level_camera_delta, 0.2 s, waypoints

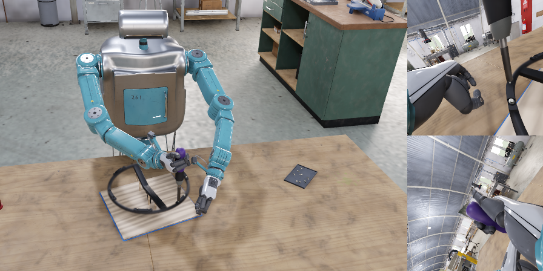R 13 791 1164, 92 -39 -1, -1 2 -100, 0, tips 65 96 78, 21 30 78, 5 27 64. L 26 1012 1132, -39 87 -29, -11 27 96, 4, tips 18 -33 106, 18 -61 108, 6 -43 74. Base. Camera 1093, 3 52 85, 100 -5 0

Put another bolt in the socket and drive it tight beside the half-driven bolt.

R501499500500500501500t500499502i501501488m501506493 L500500500500500500499t500500500i500500500m500500500
